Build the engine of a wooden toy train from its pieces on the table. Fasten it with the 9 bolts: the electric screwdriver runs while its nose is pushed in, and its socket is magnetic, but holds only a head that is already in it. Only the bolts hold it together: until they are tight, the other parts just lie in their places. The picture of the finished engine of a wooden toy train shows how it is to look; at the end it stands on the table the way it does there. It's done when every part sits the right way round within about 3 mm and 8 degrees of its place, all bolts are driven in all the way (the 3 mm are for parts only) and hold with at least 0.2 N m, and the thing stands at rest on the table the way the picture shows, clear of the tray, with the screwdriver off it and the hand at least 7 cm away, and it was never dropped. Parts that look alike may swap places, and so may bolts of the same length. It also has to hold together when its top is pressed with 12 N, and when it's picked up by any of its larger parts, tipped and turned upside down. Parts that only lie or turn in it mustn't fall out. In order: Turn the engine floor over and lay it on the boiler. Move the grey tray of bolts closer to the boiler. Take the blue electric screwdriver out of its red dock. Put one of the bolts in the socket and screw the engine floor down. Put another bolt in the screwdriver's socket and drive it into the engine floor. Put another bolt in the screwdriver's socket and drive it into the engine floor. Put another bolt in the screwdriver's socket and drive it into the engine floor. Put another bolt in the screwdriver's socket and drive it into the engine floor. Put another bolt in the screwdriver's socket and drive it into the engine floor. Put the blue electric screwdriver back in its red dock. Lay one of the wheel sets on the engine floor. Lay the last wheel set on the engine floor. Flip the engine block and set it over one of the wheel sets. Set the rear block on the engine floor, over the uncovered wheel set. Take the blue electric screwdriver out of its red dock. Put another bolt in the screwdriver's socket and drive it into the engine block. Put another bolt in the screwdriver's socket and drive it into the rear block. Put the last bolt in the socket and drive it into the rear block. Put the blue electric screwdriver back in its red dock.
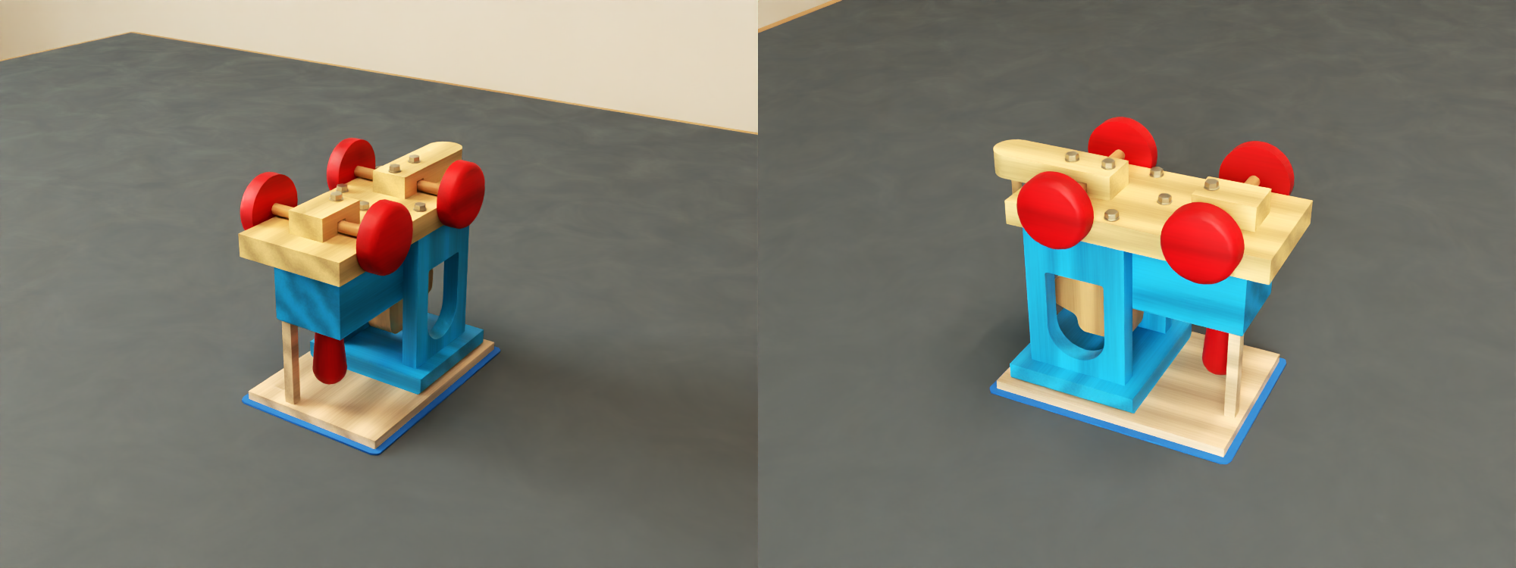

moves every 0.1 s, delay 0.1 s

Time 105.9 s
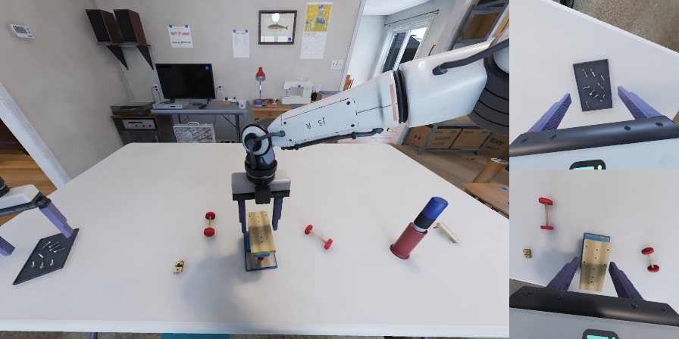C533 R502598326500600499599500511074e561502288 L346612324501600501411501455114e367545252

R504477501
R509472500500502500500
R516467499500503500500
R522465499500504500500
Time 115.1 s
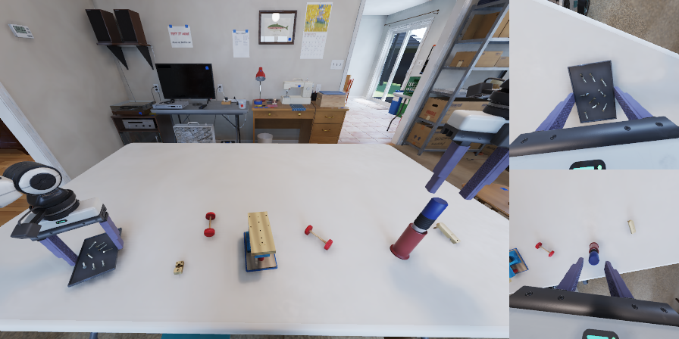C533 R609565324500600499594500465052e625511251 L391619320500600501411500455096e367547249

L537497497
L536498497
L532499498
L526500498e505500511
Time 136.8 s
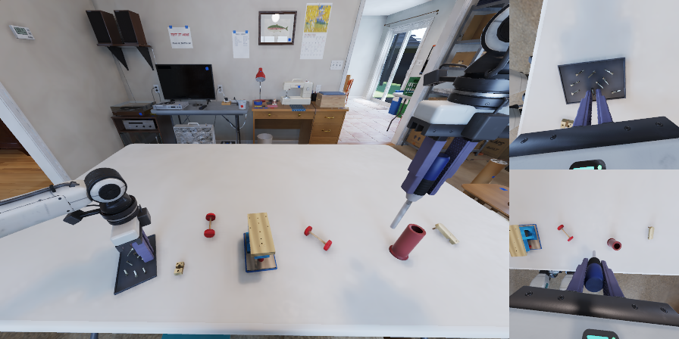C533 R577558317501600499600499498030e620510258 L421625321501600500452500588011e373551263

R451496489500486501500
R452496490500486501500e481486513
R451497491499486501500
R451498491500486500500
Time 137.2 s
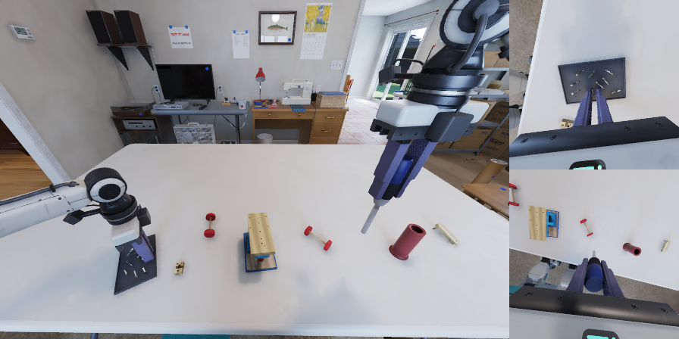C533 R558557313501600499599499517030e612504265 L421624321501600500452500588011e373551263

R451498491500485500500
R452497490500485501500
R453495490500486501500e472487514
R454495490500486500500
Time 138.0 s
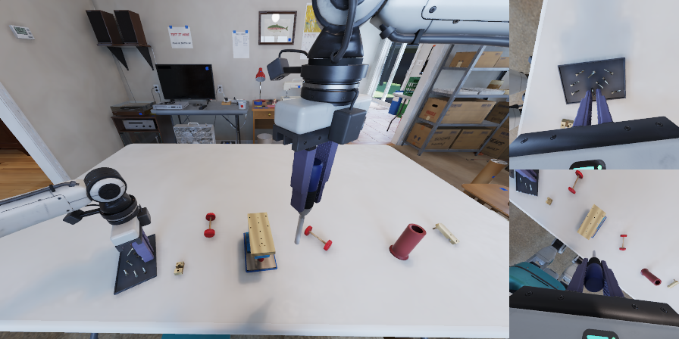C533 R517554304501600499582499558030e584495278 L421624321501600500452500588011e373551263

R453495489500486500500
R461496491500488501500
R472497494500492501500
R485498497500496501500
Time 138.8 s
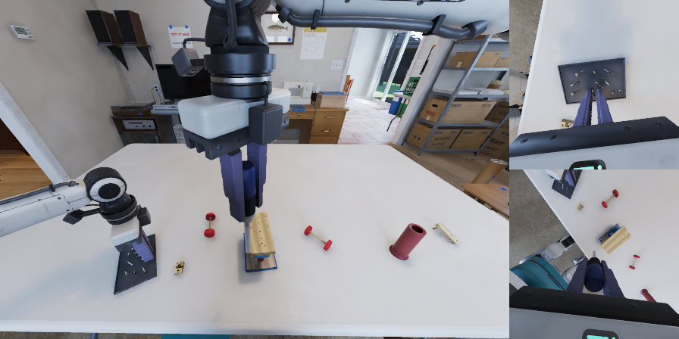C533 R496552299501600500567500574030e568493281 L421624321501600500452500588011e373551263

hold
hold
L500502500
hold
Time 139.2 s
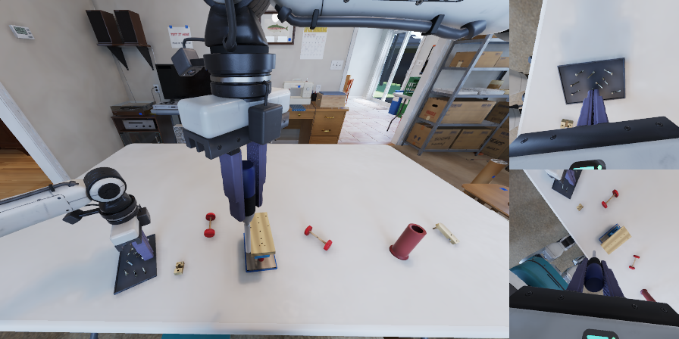C533 R496552299501600500568500574030e568493281 L421624321501600500452500588002e373551263

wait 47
L500501500
R500500500500503500500 L500499500
R500500500500508500500 L500496500
R500500500500515500500 L500489503500499500500
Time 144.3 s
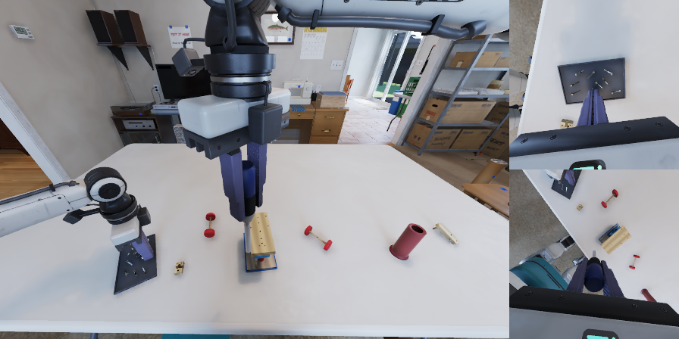C533 R496553299501600499570500571030e568493281 L421624321501600500452500588002e373550262

R500500500500522500500 L501484507500497498500
R499500500500528500500e498490492 L502481514499492496500
R499499500501531500500 L503479521499486493500
R500499500501532500500 L504479527498480489500
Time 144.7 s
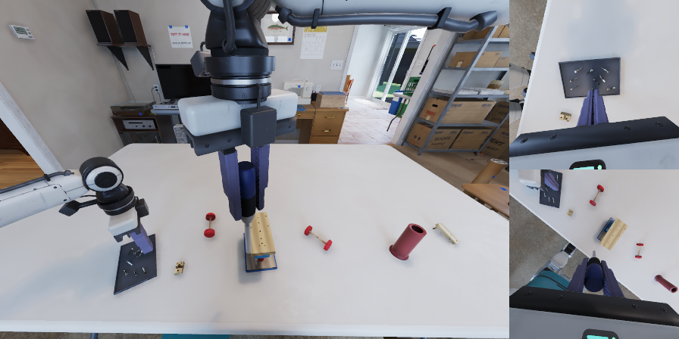C533 R496553299501600499591500542030e568489278 L421617326505600499444503583002e375549265

R500500500500532500500 L505480528497475486500
R500500500500532500500 L507480526496472484500
R499499500500531500500 L511482520495471484500
R499499499500527500500 L519487510493472484500e500500500
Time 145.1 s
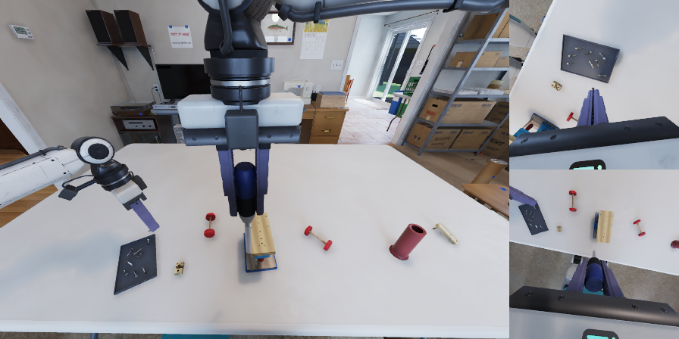C533 R496553300500600499600499494030e566486275 L424608337527596500420523555002e377549268

R500499500500521500500 L527491501490473484500
R501499500500514500500 L532493493488473484500
R500499500500507500500 L536495488487474484500
L537495486486475483500
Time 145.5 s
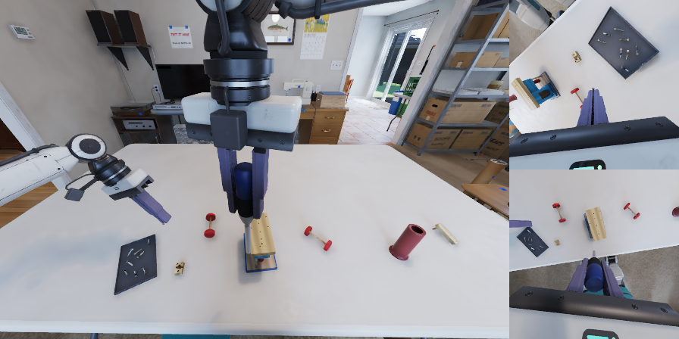C533 R496553300500600499594499466030e566484273 L437604337549587501414548513002e375551266

L537496487484476483500
R500500500500500500500 L536496488482477483500
L535495487481479483500e495505491
L532494484480480482500
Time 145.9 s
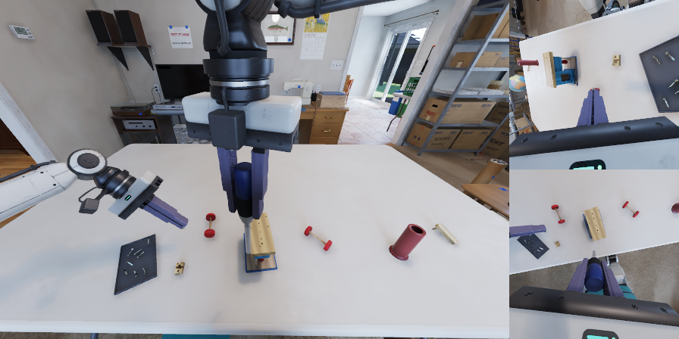C533 R496553300500600499594499465030e566484273 L453602331569573502431566469002e373554262

L530493480478481482500
L528492476477482483500
L528491473476484483500
L527492472475486483500
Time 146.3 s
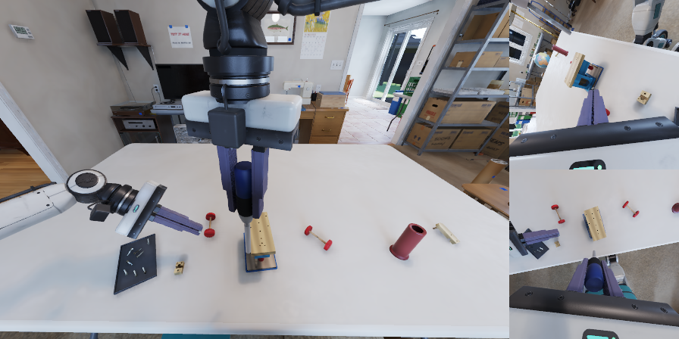C533 R496553300500600499594499466030e566484273 L466598322585553503463563431002e370556255

L525492472474488483500
L525492472474489483500
L524491472474490483500
L524492473474492484500
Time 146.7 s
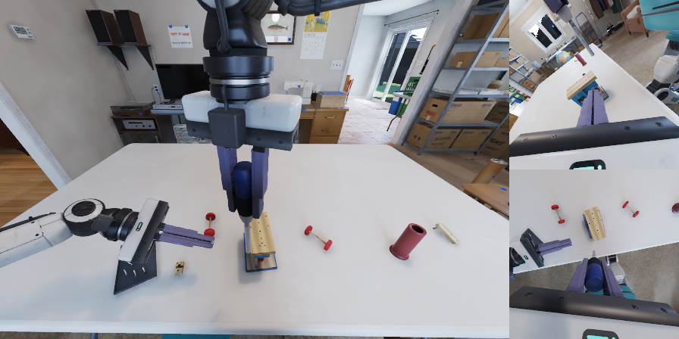C533 R496553300500600499594499466030e566484273 L478594309595531503491535407002e368559248

L524493476476495486500e502517492
L526495483482497489500e506523496
L526497490488498492500e508523501
L525499495494499496500e510521505
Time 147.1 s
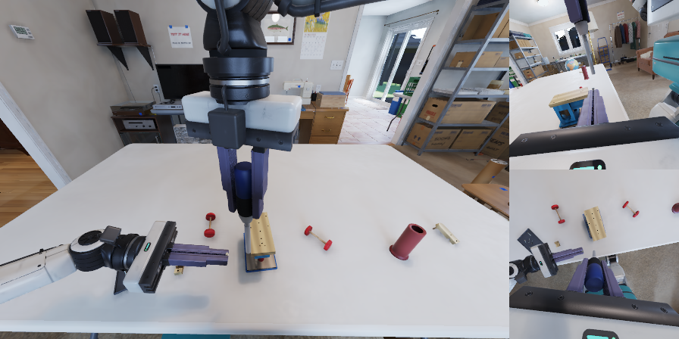C533 R496553300500600499594499466030e566484273 L489592301599513503503504400002e370568247

L522500498
L515499500e507511505
L508499500
L503500501
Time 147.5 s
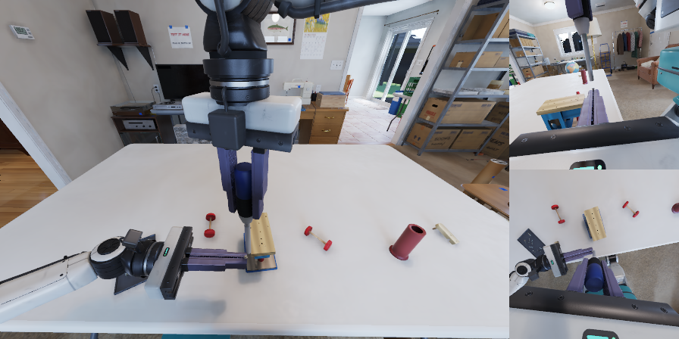C533 R496553300500600499594499466030e566484273 L497592300599511503503501400002e373573249

Le502505499
hold
hold
hold
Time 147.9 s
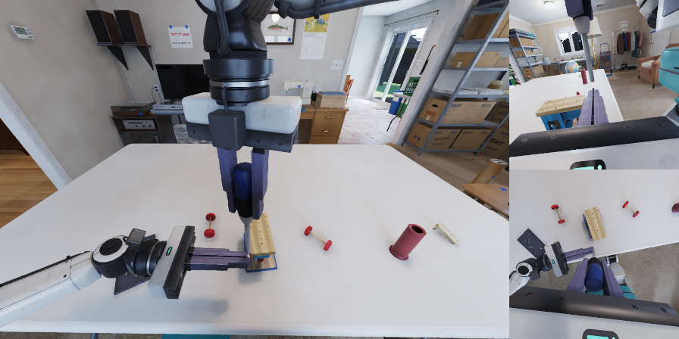C533 R496553300500600499594499466030e566484273 L497592300599512503503501400002e374575248

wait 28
R500502500
R500505500
R500507500
R500507500500500501500
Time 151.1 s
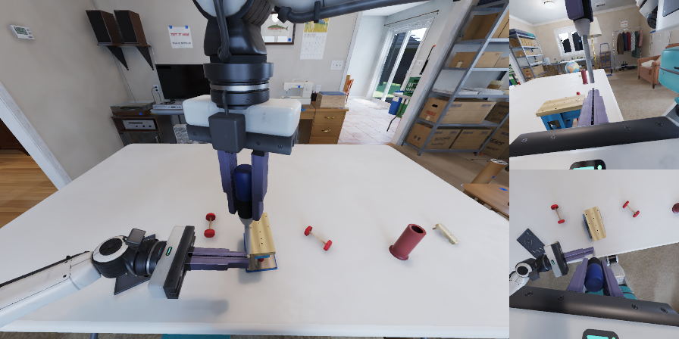C533 R496555300500600499594499466030e566485274 L497592300599512503503501400002e374575248

R500506501500498501500
R500504501500494500500
R499502500500485500500e500503502
R500500499500476500500 L500499500
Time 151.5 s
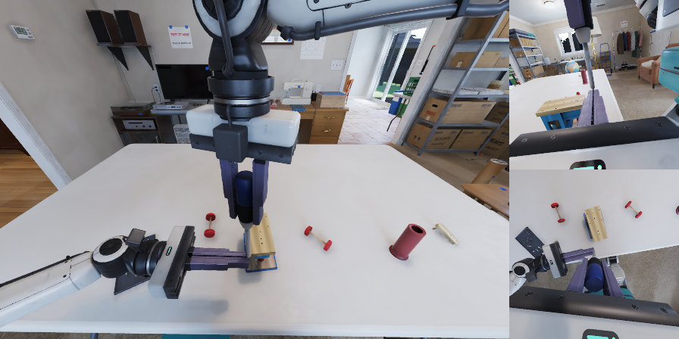C533 R496557300500600499596500472030e566486275 L497592300599512503503501400002e374575248

R501500499500473500500
R501500500500472500500
R501500500500472500500
R501499500500472500500
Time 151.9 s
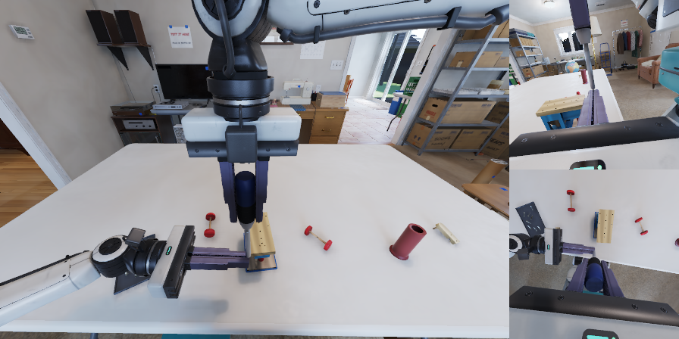C533 R496557300500600499599500514030e568489278 L497591300599512503503501400002e373574249

R502499500500472500500
R501499501500472500500
R500499501500472500500
R499499501500474499500e499505504
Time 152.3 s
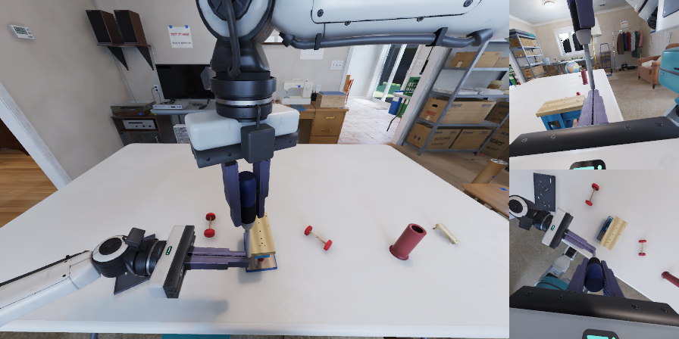C533 R496557300500600499584501554030e569493281 L497591300599511504503501400001e374574249

R499499500500488500500
R499499499501505500500
R499499499501518500500
R500499499500526500500
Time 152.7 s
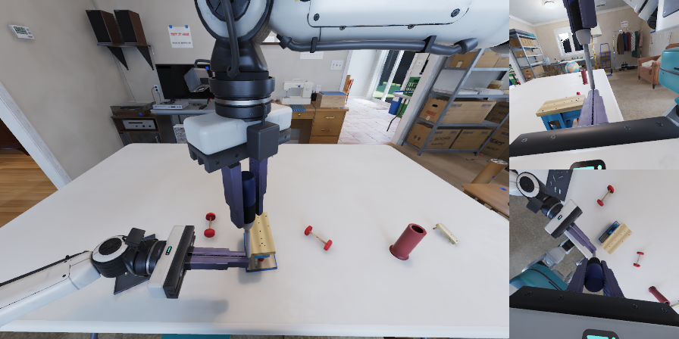C533 R496557299501600499579500561030e568492281 L497591300599511503503501400001e373574248

R500499500500528500500
R500499500500528500500
R500499500500528500500
R499499500501528500500
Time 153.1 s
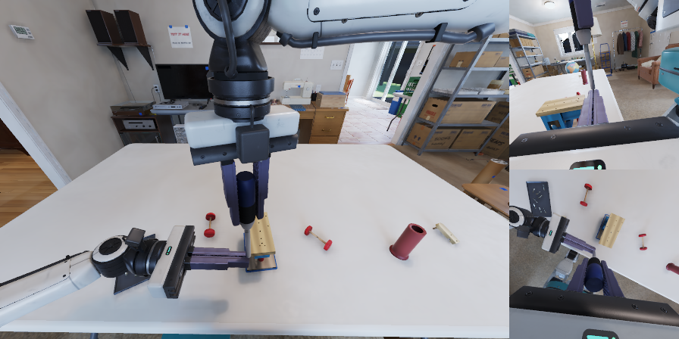C533 R496557300500600499597500523030e568489278 L497591300599511503503501400001e374574248

R499499500501528500500e496489491
R499499500500528500500
R499499500500525500500
R500499500500521500500
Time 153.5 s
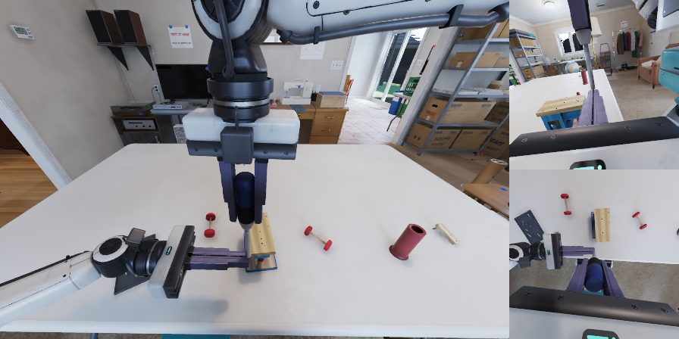C533 R495558300500600499598500481030e566486275 L497592300599511503503501400001e374575248

R500499500500513500500
R500499500500505500500
hold
hold
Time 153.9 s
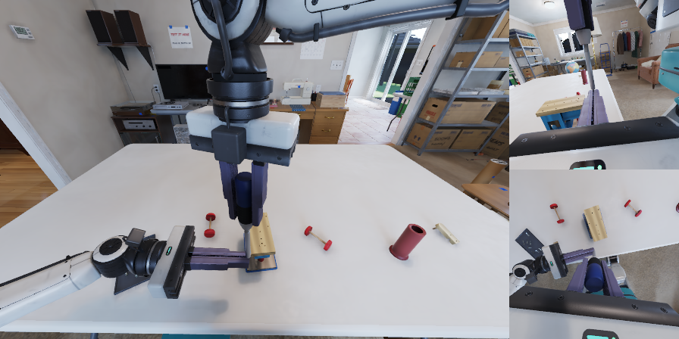C533 R495558300500600499594500465030e566485274 L497592300599511503503501400002e374575248

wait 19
L500500500500500500515
L500500500500500500508
hold
hold
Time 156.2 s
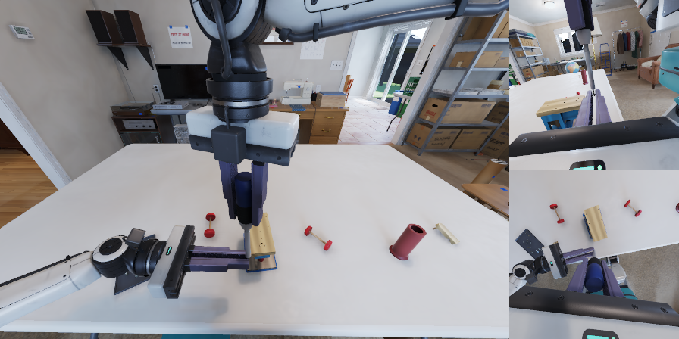C533 R495558300500600499594500465030e566485274 L497592300599511503503501400013e374575248

L499500500
L497500500
R500499500 L492499500e498502493
R500498500 L486498500
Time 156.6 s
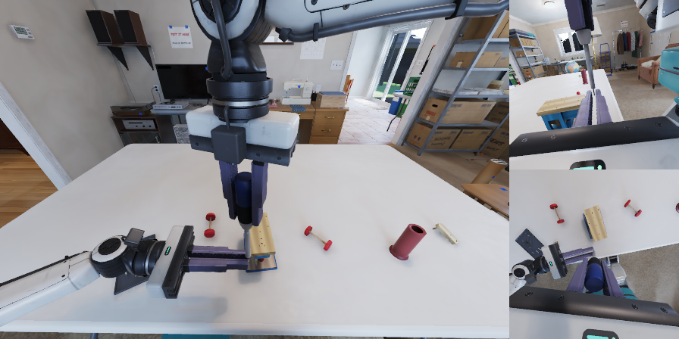C533 R495558300500600499594500465030e566485274 L495591300599512503503501400009e373575247

R500497500 L482499500504501501500
R501497502 L479500501509501504500
R503498507 L478503501515503507500
R505498515 L480506502522505510500
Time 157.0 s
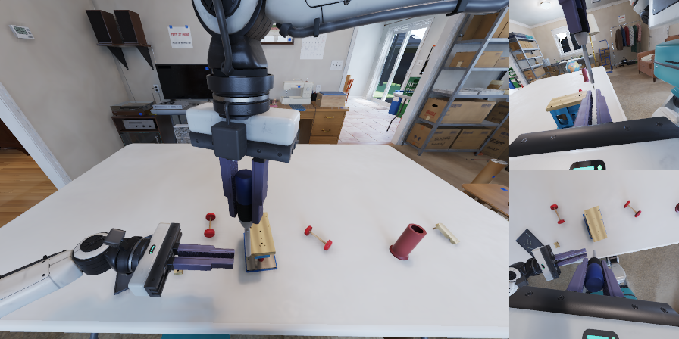C533 R496557301500600499594500465030e566485274 L486592300599517503501515401009e370570243

R507499523 L482508503527507512500
R510501529 L482508503529508513500
R512503533 L481508504529509513500
R512503534e498508508 L481508503529511513500
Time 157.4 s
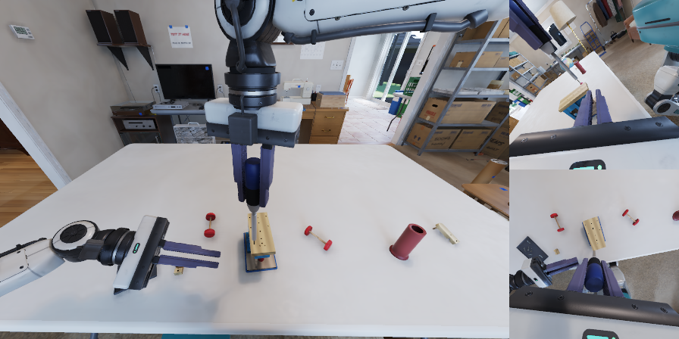C533 R500557313500600499594500465030e567489278 L478595302594534503483553417009e368565242

R509504530 L481509503528513514500
R507506522 L481509504528514514500
R505507513 L480509505527515513500
R503506506 L480508504526516513500
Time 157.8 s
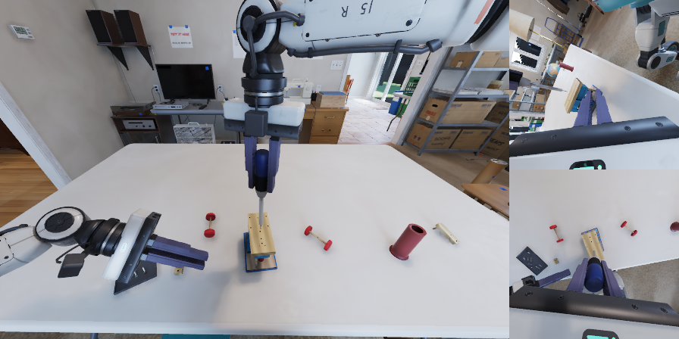C533 R503560323500600499594500465030e566492281 L470599304586551502456576452009e367562241

R501504501 L480507503525518513500
L480507503524519514500
R499499500 L480508503523520514500
L480508503523521513500
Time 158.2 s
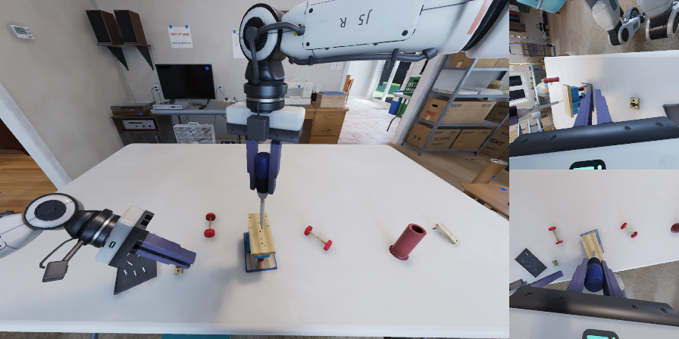C533 R504561324500600499594500465030e566493281 L460603305573569502431573503009e367561243

L479508503521522513500
L479507504520523513500
L479507504519525513500
L479507504518526514500
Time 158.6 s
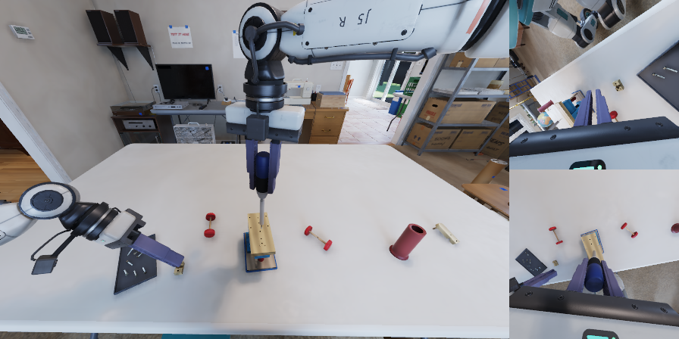C533 R504561324500600499594500465030e566493281 L451606307560580501428554544009e367561245

L479507504517526514500e502497508
L479507504516526513500
L479507504514527513500
L479507503512529513500
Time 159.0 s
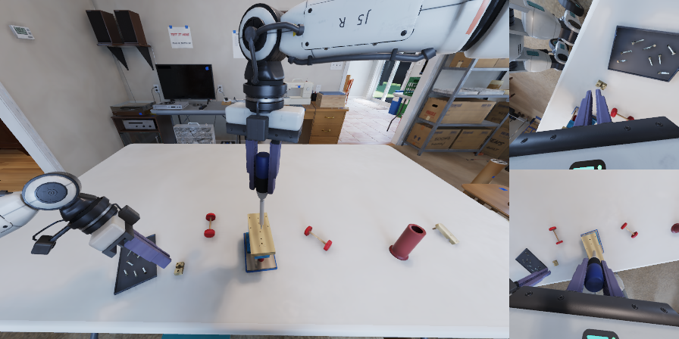C533 R503561324500600499594500465030e566493282 L442609308544590501446526580009e368560248

L480506504511529513500
L479506504510529513500
L479506503509530513500
L478506503508531513500
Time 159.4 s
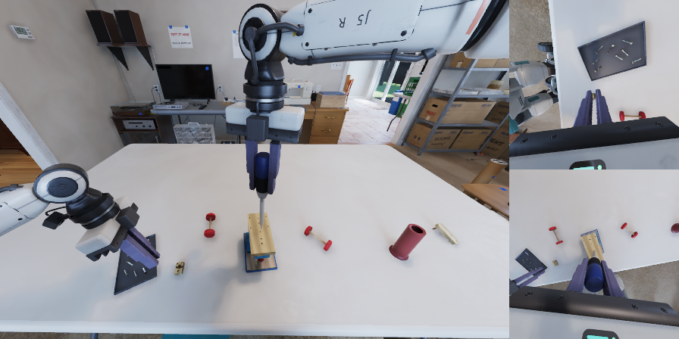C533 R504561324500600499594500465030e566493282 L433612310525597500484505599009e370561252

L478506503506531513500
L479506503504530513500
L479506504503527511500
L479506504502522509500
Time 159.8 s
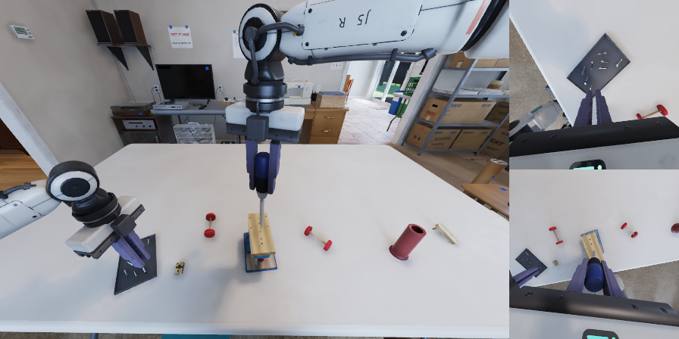C533 R504561324500600499594500465030e566493281 L423615311507600499529499596009e371561255

L481505504501516507500
L483504503500508504500
L486503502500503501500
L491502501
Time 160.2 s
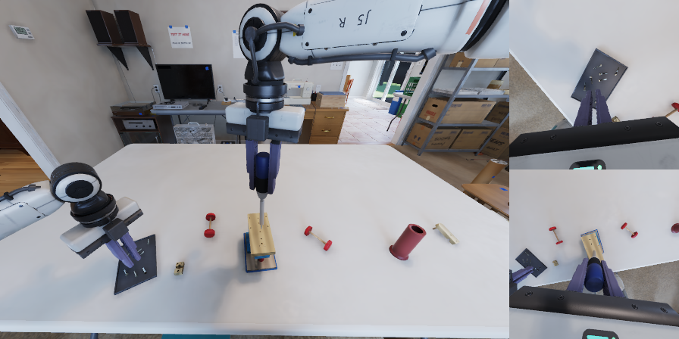C533 R504561324500600499594500465030e566493281 L415617313500600499544500590009e370560254

L495501501
L498500501
L500499501
hold
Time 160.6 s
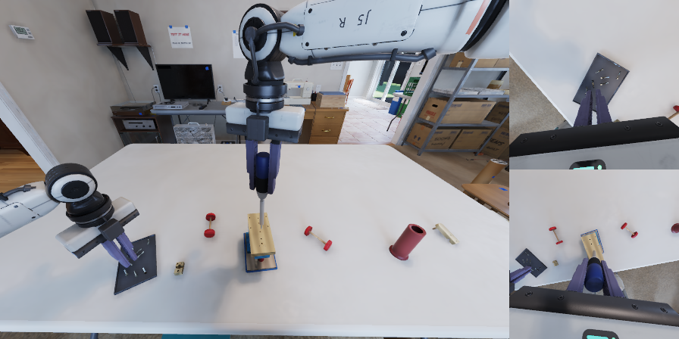C533 R504561324500600499594500465030e566493282 L414617313501600499544500590009e370560253

hold
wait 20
R500500500 L499502501
R499501499 L498503501
R498502499 L496506502
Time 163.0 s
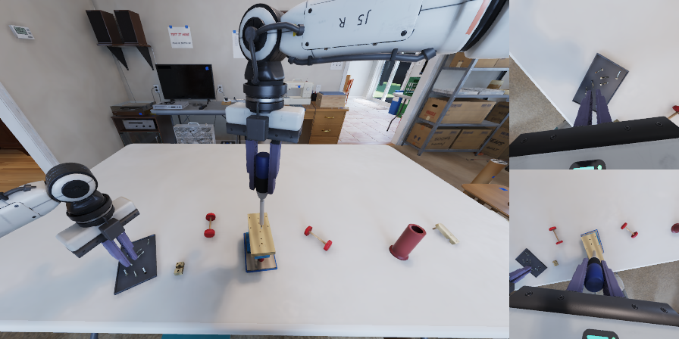C533 R503562324500600499594500465030e566493282 L414617313501600500544500590009e370560253

R498503499 L494509503
R499503499 L495511502
R500503499 L496510502
R500504499 L498509501
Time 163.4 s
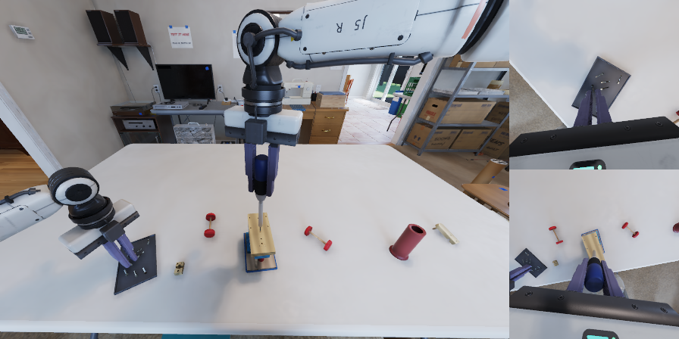C533 R503563323500600499594500465030e566493282 L412621314501600499544500590009e370561252

R500504500 L499508500
R500503500 L500506500
R501504500 L500505500
R501505500
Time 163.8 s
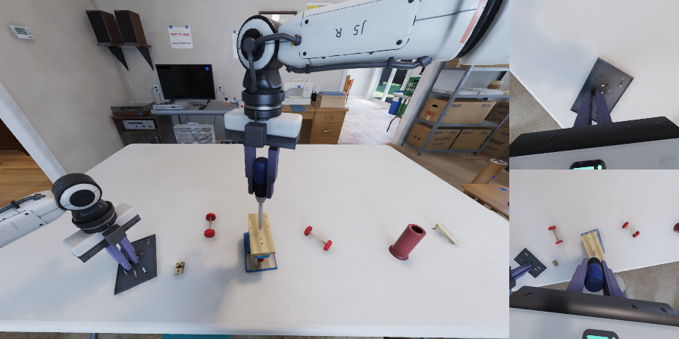C533 R503564323500600499594500465030e566494282 L412624315501600500544500590009e370562252

R500505501
hold
hold
hold
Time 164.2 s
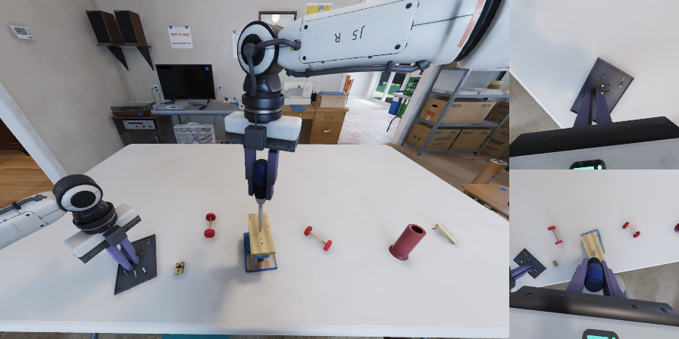C533 R503566323500600499594500465030e566494283 L411625315500600500544500590009e370562252

L500501500500500500491
hold
hold
hold
hold
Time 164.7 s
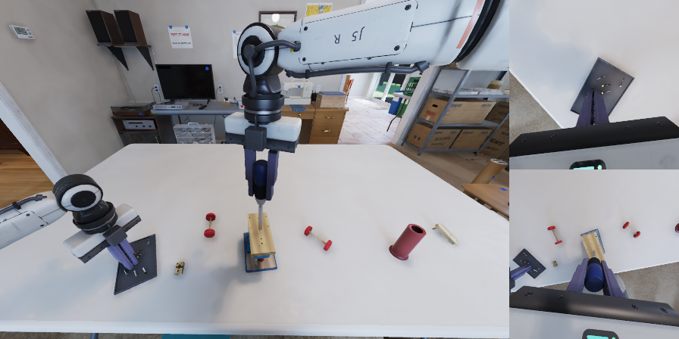C533 R503566323500600499594500465030e566494283 L411625315500600500544500590002e370562252

hold
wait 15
R500501500
R500505500
R500508500
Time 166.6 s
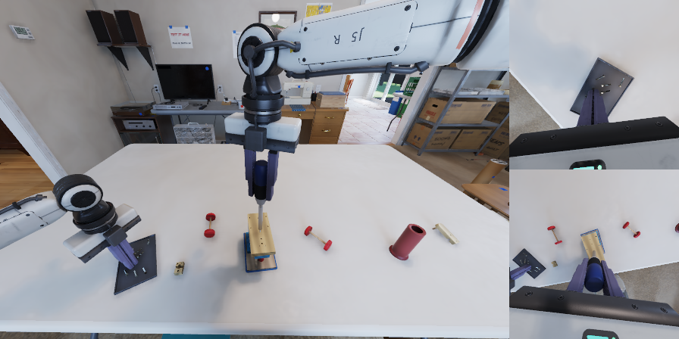C533 R503567323500600499594500465030e566494283 L411625315500600500544500590002e370562252

R500508500
R500509500
R500508500
R500507501
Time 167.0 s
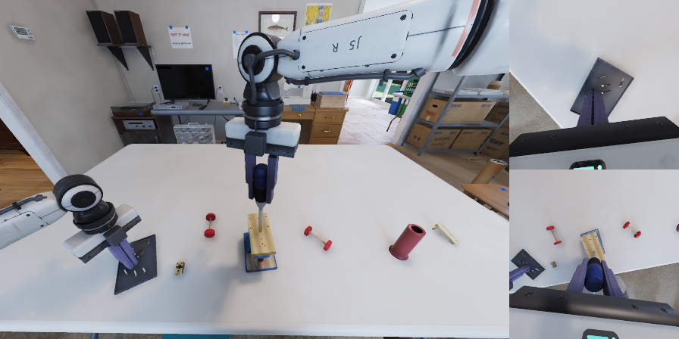C533 R503568324500600499594500465030e566495283 L411625315500600500544500590002e370562252

hold
hold
R499507500
R500507499
